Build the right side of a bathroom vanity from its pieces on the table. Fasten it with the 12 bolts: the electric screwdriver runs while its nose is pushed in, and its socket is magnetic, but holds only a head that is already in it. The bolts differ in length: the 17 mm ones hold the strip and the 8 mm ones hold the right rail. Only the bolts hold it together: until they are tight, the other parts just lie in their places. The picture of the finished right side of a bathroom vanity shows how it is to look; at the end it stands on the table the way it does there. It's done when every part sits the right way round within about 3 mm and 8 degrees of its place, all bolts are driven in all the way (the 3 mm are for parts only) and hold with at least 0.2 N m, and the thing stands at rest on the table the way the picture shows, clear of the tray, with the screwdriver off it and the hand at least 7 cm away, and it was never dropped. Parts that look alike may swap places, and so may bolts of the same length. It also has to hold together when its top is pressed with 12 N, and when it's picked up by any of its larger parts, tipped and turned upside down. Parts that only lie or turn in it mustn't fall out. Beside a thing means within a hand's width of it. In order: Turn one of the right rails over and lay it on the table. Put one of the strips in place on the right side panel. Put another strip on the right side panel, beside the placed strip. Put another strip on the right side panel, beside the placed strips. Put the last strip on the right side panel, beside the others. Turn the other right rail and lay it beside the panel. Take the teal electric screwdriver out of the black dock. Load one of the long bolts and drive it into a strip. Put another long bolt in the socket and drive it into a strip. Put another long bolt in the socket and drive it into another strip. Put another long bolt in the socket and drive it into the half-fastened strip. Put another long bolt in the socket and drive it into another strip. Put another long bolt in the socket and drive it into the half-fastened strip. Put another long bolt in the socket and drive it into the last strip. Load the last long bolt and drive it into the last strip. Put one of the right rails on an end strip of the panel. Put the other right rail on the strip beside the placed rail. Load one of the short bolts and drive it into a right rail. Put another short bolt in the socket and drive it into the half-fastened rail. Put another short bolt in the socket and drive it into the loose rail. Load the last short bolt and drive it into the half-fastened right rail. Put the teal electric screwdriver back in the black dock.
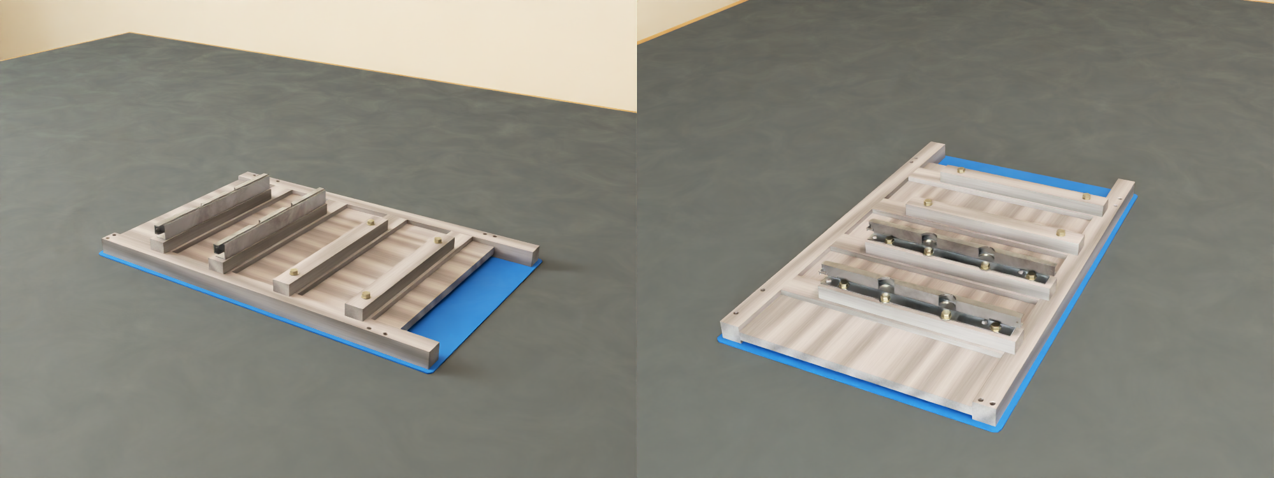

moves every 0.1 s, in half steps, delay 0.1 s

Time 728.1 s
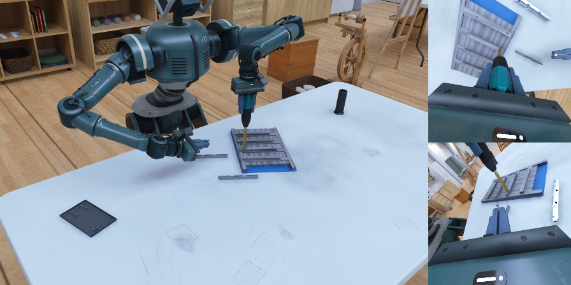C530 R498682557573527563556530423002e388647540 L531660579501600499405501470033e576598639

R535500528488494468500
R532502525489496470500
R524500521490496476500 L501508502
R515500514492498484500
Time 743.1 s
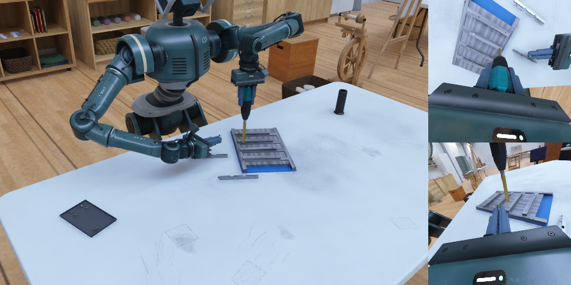C530 R508682565575512565565499424002e394658542 L528649578500600499406500466033e574594638

L437434461500508500500e445464451
L428440457500508500500
L430450458500508500500
L437460461500508500500
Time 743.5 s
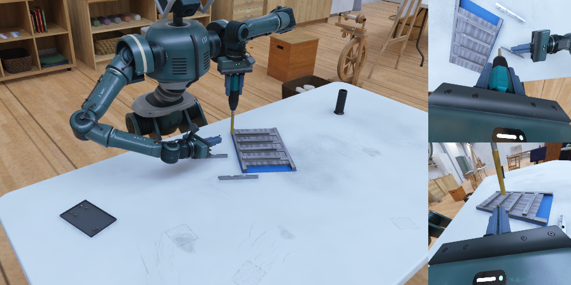C530 R508682565575512565565499424002e394658542 L514637569501600500404500472033e562587627

L453474472
L471492483
L488504491498502501500
L495512496
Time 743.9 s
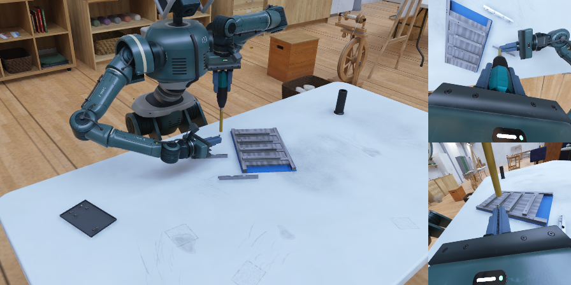C530 R508682565575512565565499424002e394658542 L507634565500600500403500474033e555586622

L500512500
L500506500
L500502500
hold
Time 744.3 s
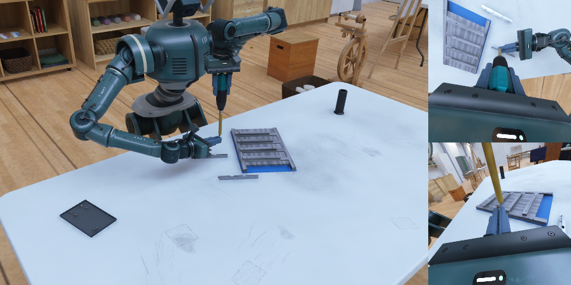C530 R508682565575512565565499424002e394658542 L507636564500600499403500475033e556588621

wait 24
L501498502
L501500506
L500502512
L497502511
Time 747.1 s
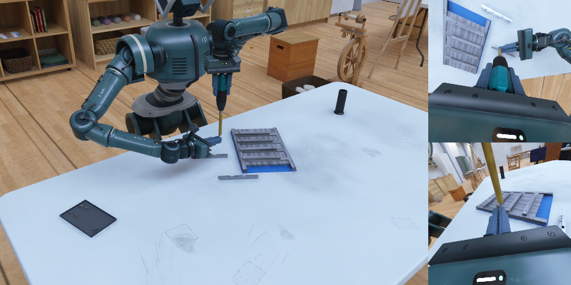C530 R508682565575512565565499424002e394658542 L507637565500600499403500475033e557588622

L498502508e500492504
R500498500 L499502505
L499502503
L500504500
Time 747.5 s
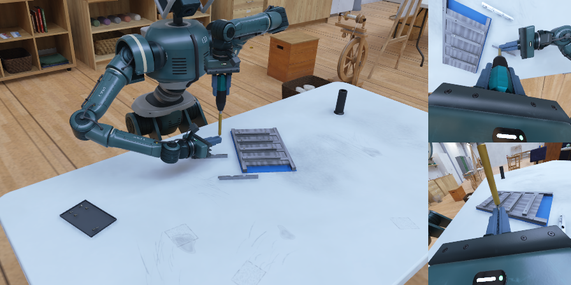C530 R508682565575512565565499424002e394658542 L507638567500600499403500475033e557587623

L501504502500490500500
L500500504500474500500
R500498500 L499498505502464499500
L495500503502462499500
